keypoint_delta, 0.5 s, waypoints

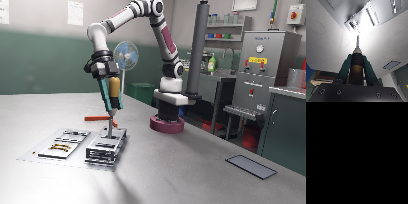R -104 188 714, 33 90 -29, 68 -1 73, 33. Camera 376, 2 22 98, 100 -10 0

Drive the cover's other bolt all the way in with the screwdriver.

R512537457520501526475502479
